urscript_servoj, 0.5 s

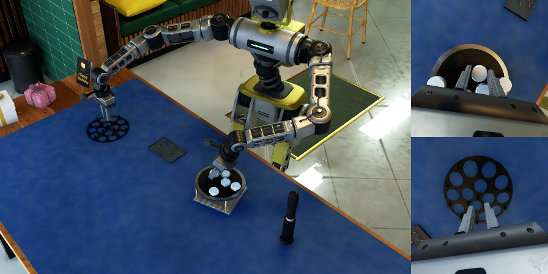R joints 70 61 -90 47 -85 71 -2, 458 -562 67, 0 0 -100, -23 -97 0, 23. L joints 70 28 -87 77 -90 60 -40, 512 52 91, 4 -42 -91, -100 -10 0, 36. Torso joints 431. Base. Camera 1542 733 1280, -63 -44 -64, -57 82 -1
servoj([1.2235, 1.0646, -1.5708, 0.8173, -1.4774, 1.2357, -0.0321]) # right
rq_move(201) # right
servoj([1.2280, 0.4904, -1.5146, 1.3499, -1.5624, 1.0496, -0.6977]) # left
rq_move(171) # left
set_torso([0.431])
set_base([0.000, 0.000, 0.0000])

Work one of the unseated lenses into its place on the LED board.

servoj([1.2232, 1.0625, -1.5707, 0.8138, -1.4768, 1.2361, -0.0336]) # right
servoj([1.2219, 0.4614, -1.5035, 1.2863, -1.5146, 1.0891, -0.8503]) # left
rq_move(178) # left
set_base([0.000, 0.000, -0.0002])
